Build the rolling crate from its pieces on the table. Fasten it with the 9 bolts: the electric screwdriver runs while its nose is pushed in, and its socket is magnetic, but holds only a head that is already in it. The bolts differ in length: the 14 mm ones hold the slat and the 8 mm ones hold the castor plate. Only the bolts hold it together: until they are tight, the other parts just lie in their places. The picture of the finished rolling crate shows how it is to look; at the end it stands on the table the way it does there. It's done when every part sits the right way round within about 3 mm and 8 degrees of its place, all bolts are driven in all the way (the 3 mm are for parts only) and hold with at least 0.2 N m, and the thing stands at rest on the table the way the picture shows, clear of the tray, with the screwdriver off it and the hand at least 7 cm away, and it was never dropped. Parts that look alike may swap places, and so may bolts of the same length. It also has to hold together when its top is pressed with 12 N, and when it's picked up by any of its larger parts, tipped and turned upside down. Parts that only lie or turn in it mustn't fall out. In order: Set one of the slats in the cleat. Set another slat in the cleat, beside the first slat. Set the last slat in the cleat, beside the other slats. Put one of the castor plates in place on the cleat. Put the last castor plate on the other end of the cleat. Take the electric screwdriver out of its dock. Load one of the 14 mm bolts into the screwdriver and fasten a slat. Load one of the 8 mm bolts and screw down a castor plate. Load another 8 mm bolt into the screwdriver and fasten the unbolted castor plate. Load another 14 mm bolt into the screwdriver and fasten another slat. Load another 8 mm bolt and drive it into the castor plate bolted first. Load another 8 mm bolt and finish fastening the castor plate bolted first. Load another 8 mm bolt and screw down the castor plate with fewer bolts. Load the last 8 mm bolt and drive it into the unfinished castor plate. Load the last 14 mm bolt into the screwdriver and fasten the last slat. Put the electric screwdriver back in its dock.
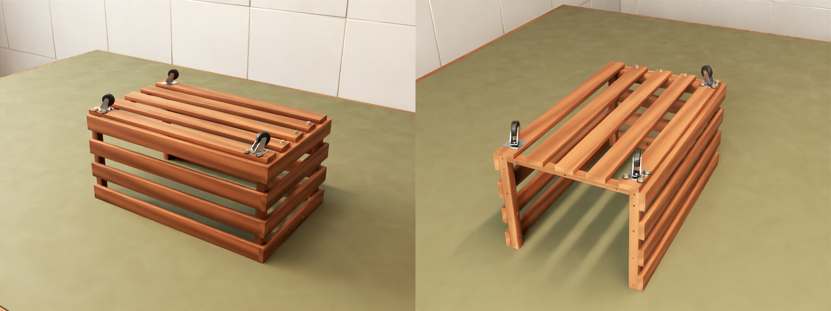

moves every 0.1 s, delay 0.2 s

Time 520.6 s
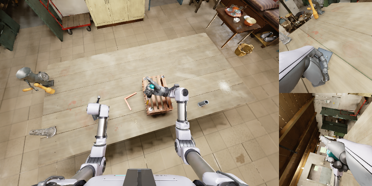C569 R507622298431456442433508574000t568594579i521532569m505529562r490528560l473539571e562650224 L417699295534592516593468484000t516460608i521449610m505456567r488459560l473462555e439652203 E500569

R491498494511495508500 L539484508501522481500
R491499494511495508500 L540485508502523480500
R491500493511494508500 L540487507502522480500
R491500494512494509500 L539488507501522480500
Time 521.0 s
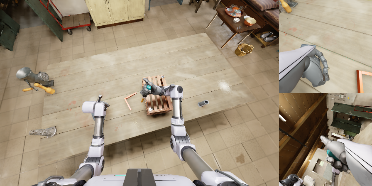C569 R503622294442458430428487568000t568594579i521532569m505529562r490528560l473539571e556649229 L435692297561579503572446456000t516460608i521449610m505456567r488459560l473462555e437652203 E500569

R492500495511495508500 L538490506501522481500
R493500496509496506500 L540490506501522481500
R495501497506497504500 L540491507501522481500
L541492507501522480500
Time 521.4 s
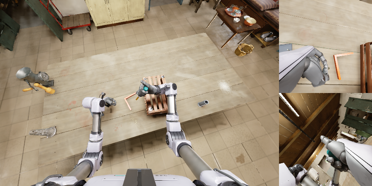C569 R500622291453463420425468558000t568594579i521532569m505529562r490528560l473539571e550647235 L453687299578560481537432437000t516460608i521449610m505456567r488459560l473462555e434652210 E500569

R499499499502500501500 L539494507501522480500
L539495506501522481500
L539494506501520482500
L538493506501518484500
